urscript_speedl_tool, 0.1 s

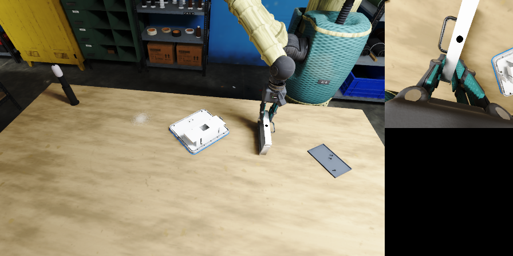R 329 644 682, 0 100 -1, -99 0 15, 24. Base. Camera 750, 0 73 68, 100 1 0

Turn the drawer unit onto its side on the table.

speedl(in_tool([-0.004, 0.004, 0.023, -0.09, -0.05, -0.09]), a=5)
rq_move(224)
set_base([0.000, 0.000, 0.00])
